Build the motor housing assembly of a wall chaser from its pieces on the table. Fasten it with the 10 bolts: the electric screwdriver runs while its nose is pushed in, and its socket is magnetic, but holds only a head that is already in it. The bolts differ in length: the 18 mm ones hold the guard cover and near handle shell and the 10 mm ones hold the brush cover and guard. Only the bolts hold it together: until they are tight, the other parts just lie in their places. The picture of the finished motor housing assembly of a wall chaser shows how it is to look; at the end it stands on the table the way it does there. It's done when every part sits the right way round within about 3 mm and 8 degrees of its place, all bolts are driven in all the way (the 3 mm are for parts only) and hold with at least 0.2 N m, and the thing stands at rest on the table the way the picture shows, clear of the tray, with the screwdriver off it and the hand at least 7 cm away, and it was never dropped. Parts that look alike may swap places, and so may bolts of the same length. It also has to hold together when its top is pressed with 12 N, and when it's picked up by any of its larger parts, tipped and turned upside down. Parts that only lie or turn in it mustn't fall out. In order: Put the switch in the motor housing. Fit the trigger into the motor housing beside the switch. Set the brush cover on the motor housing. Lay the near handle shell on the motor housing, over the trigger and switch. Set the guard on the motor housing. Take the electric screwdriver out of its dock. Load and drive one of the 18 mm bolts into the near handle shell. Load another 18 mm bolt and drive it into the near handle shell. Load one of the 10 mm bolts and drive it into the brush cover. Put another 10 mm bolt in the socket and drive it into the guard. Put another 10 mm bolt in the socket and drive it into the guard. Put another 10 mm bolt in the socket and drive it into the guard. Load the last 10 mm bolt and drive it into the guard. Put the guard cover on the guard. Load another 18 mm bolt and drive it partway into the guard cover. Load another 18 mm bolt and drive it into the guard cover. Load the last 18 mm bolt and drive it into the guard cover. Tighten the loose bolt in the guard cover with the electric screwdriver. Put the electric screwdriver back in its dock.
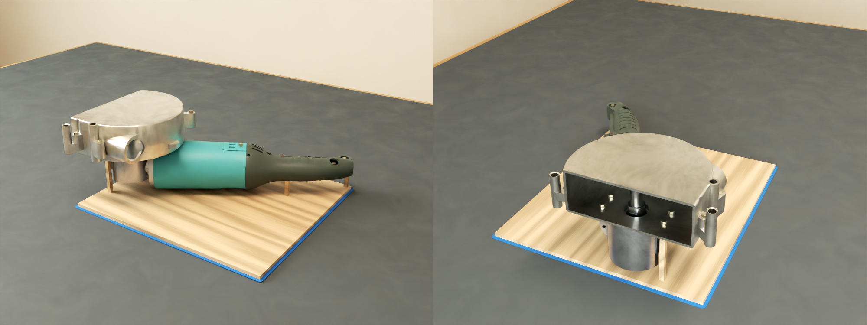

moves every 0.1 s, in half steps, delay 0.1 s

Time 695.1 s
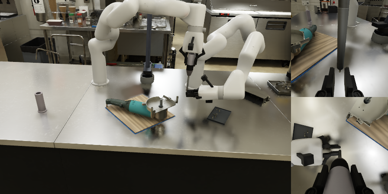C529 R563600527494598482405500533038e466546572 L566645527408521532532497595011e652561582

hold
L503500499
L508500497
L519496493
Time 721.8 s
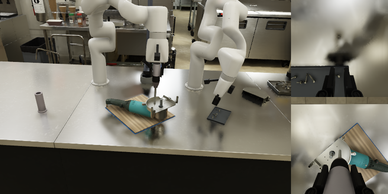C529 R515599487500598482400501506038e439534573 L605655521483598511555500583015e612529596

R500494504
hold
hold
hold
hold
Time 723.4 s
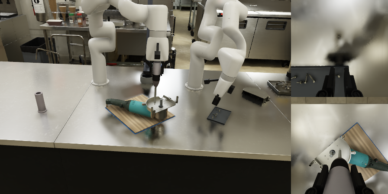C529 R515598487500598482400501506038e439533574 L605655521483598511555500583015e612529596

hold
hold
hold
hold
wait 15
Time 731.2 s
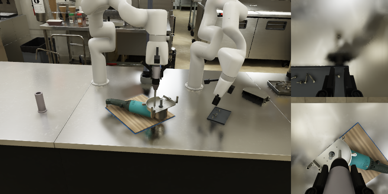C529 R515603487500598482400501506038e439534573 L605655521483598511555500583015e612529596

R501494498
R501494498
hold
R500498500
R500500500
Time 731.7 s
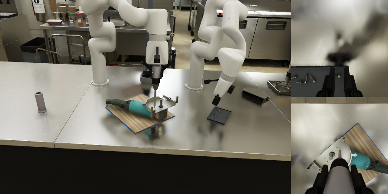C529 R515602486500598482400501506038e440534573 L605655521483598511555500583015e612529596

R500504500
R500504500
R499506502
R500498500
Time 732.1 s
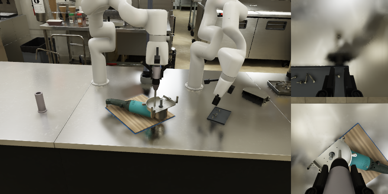C529 R515603486500598482400501506038e440534573 L605655521483598511555500583015e612529596

hold
R500498500
hold
hold
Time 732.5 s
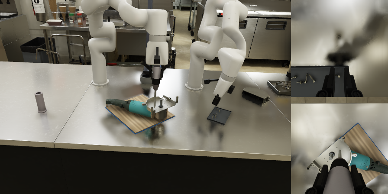C529 R515603486500598482400501506038e440534573 L605655521483598511555500583015e612529596

hold
hold
hold
hold
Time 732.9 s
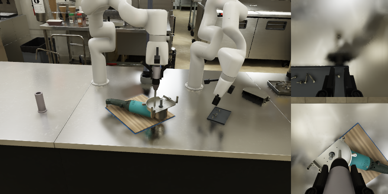C529 R515603486500598482400501506038e440534573 L605655521483598511555500583015e612529596

hold
hold
hold
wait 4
R500500500
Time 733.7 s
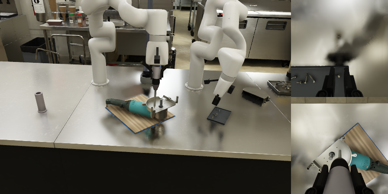C529 R515603486500598482400501506038e440534573 L605655521483598511555500583015e612529596

hold
R500502500
R500504500
R500498500
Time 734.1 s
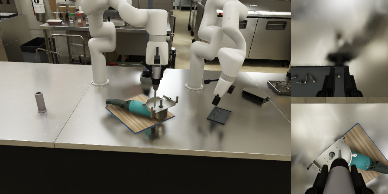C529 R515603486500598482400501506038e440534573 L605655521483598511555500583015e612529596

hold
hold
hold
hold
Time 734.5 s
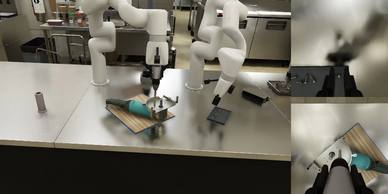C529 R515603486500598482400501506038e440534573 L605655521483598511555500583015e612529596

hold
hold
hold
hold
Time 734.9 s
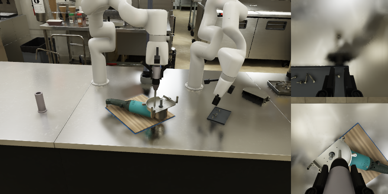C529 R515603486500598482400501506038e440534573 L605655521483598511555500583015e612529596

hold
hold
hold
hold
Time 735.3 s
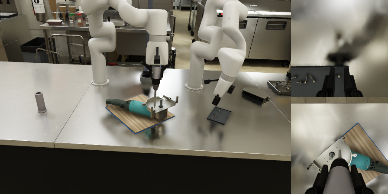C529 R515603486500598482400501506038e440534573 L605655521483598511555500583015e612529596

hold
hold
hold
hold
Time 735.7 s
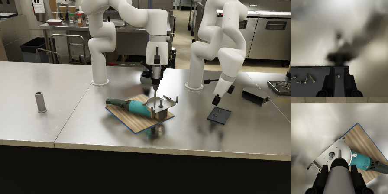C529 R515603486500598482400501506038e440534573 L605655521483598511555500583015e612529596

hold
R500496500
hold
R501494498
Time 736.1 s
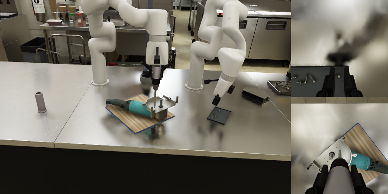C529 R515603486500598482400501506038e440534573 L605655521483598511555500583015e612529596

R499492497
hold
hold
R500498500
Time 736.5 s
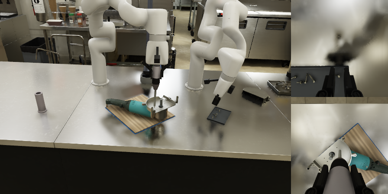C529 R515602486500598482400501506038e440534573 L605655521483598511555500583015e612529596

R502502501
R502504501
R500506500
R500504500
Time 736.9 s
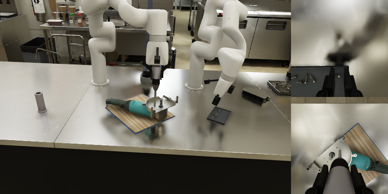C529 R515603486500598482400501506038e440534572 L605655521483598511555500583015e612529596

R500498500
hold
hold
hold
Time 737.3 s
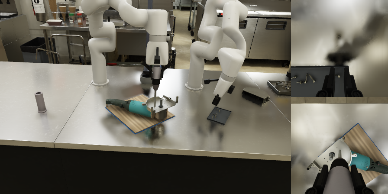C529 R515603486500598482400501506038e440534572 L605655521483598511555500583015e612529596

hold
hold
hold
hold
hold
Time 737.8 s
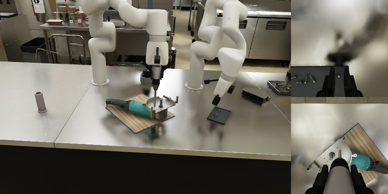C529 R515603486500598482400501506038e440534572 L605655521483598511555500583015e612529596

hold
hold
hold
hold
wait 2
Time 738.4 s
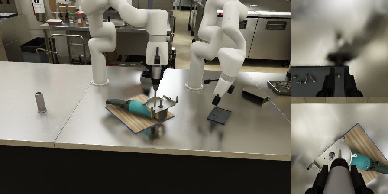C529 R515603486500598482400501506038e440534572 L605655521483598511555500583015e612529596

R498498499
R498500499
R499502497
R501504498
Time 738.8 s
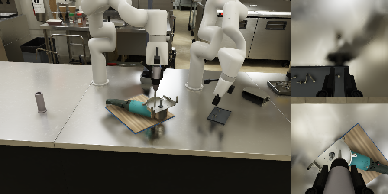C529 R515603486500598482400501506038e440534572 L605655521483598511555500583015e612529596

R500498500
hold
hold
hold
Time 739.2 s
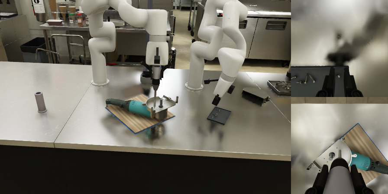C529 R515603486500598482400501506038e440534572 L605655521483598511555500583015e612529596

hold
hold
hold
hold
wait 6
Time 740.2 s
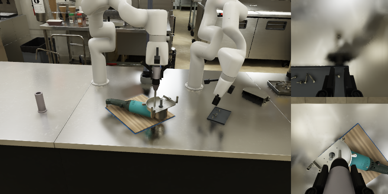C529 R515603486500598482400501506038e440534572 L605655521483598511555500583015e612529596

hold
hold
R500496500
hold
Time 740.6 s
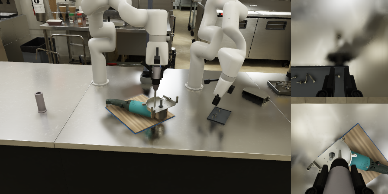C529 R515603486500598482400501506038e440534572 L605655521483598511555500583015e612529596

R499494497
R501492498
hold
R500496500
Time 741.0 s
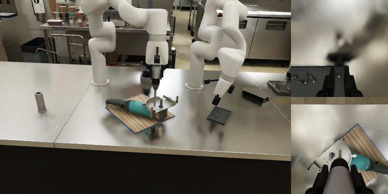C529 R515602486500598482400501506038e440534572 L605655521483598511555500583015e612529596

R500498500
R500500500
R500502500
R499504502
R500504500
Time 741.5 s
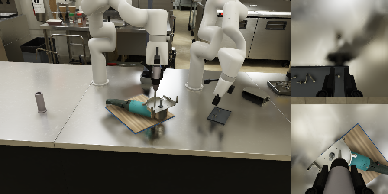C529 R515603486500598482400501506038e440534572 L605655521483598511555500583015e612529596

R500498500
hold
hold
hold
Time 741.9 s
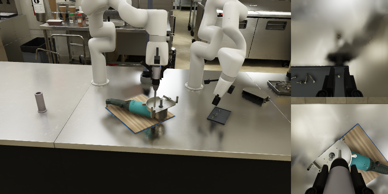C529 R515603486500598482400501506038e440534572 L605655521483598511555500583015e612529596

hold
hold
hold
hold
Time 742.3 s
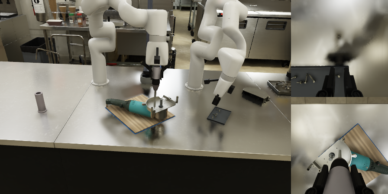C529 R515603486500598482400501506038e440534572 L605655521483598511555500583015e612529596

hold
hold
hold
hold
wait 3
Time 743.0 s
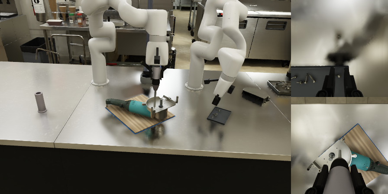C529 R515603486500598482400501506038e440534572 L605655521483598511555500583015e612529596

hold
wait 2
R500500500
hold
R499504497
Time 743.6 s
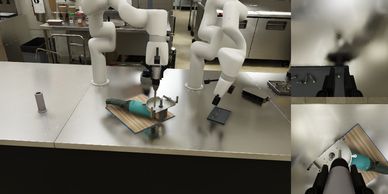C529 R515603486500598482400501506038e440534572 L605655521483598511555500583015e612529596

R499506497
R500498500
hold
hold
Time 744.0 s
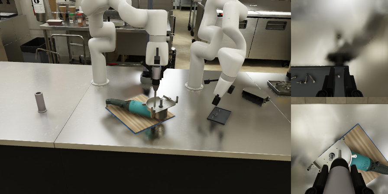C529 R515603485500598482400501506038e440534572 L605655521483598511555500583015e612529596

hold
hold
hold
hold
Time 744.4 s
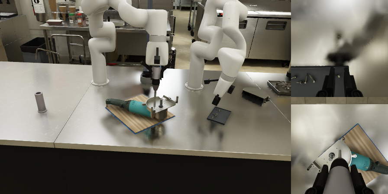C529 R515603486500598482400501506038e440534572 L605655521483598511555500583015e612529596

hold
hold
hold
hold
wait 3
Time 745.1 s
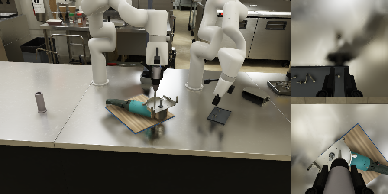C529 R515603486500598482400501506038e440534572 L605655521483598511555500583015e612529596

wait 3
R499496497
R499494497
R500488500
R500482504
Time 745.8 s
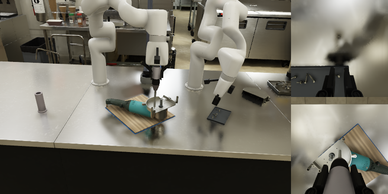C529 R515602485500598482400501506038e440534572 L605655521483598511555500583015e612529596

R502480505
R501482507
R499484506
R500484504
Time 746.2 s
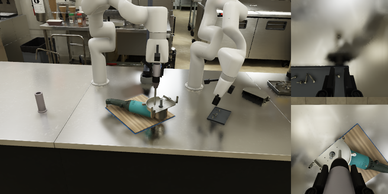C529 R515599486500598482400501506038e440534573 L605655521483598511555500583015e612529596

hold
R499498502
hold
hold
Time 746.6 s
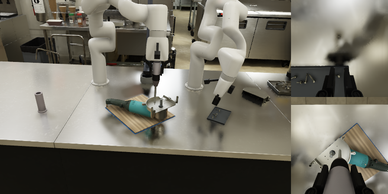C529 R515598487500598482400501506038e439533574 L605655521483598511555500583015e612529596

hold
hold
hold
hold
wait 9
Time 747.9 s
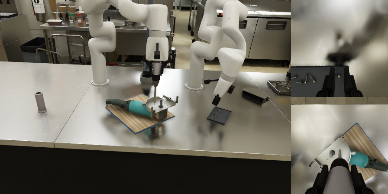C529 R515598487500598482400501506038e439533574 L605655521483598511555500583015e612529596

hold
hold
hold
hold
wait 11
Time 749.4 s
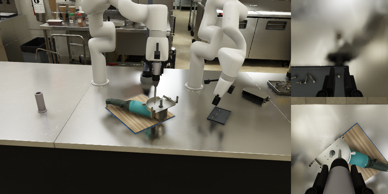C529 R515598487500598482400501506038e439533574 L605655521483598511555500583015e612529596

hold
hold
hold
hold
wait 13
